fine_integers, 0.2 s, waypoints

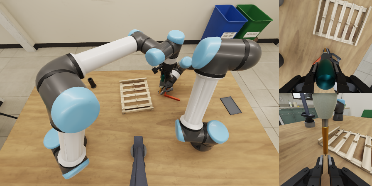R 413 -192 64, -65 65 -39, 71 70 -1, 11. L 398 -178 253, 0 2 -100, 93 37 0, 37. Camera -91 -2 850, 53 -2 -85, -3 -100 0
41324,-19235,6404,-7778,-18542,-5015,1102,39832,-17807,25346,-17600,-25881,-190,3654

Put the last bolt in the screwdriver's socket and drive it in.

41855,-19908,6755,-7774,-18548,-5009,1100,39834,-17862,26246,-17599,-25880,-190,2727
